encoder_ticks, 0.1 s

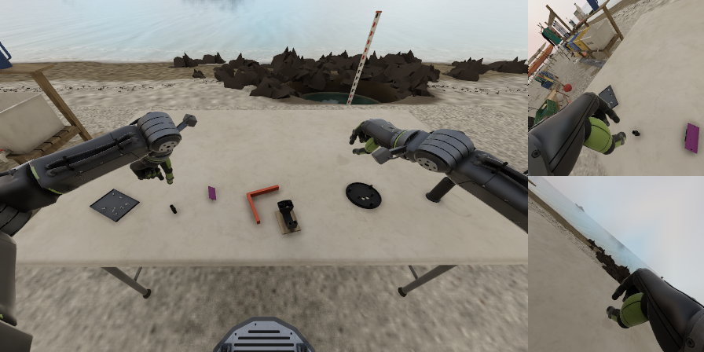R joints 56 68 -49 115 46 -44 39, 562 -272 241, 48 13 -87, 84 22 50, 5, tips 15 33 124, 16 62 125, 6 44 74, -10 41 66, -21 39 59. L joints 80 49 -76 107 52 -115 112, 495 299 170, 0 -1 -100, -43 -90 1, 9, tips 15 -29 124, 15 -64 126, 6 -43 74, -10 -40 66, -21 -39 60. Torso joints 363. Base. Head 0 45. Camera 104 0 574, 71 0 -71, 0 -100 0
2681,2826,1489,3359,2569,1545,2494,5,15,33,124,16,62,125,6,44,74,-10,41,66,-21,39,59,2962,2606,1179,3266,2635,745,3317,9,15,-29,124,15,-64,126,6,-43,74,-10,-40,66,-21,-39,60,363,0,0,2048,2048,2560

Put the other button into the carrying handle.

2654,2826,1484,3358,2538,1567,2510,5,15,32,124,15,62,125,6,44,74,-10,40,65,-21,39,60,3038,2582,1046,3201,2728,737,3507,9,15,-29,124,15,-64,125,6,-44,74,-10,-40,66,-21,-39,60,380,0,0,2048,2049,2560
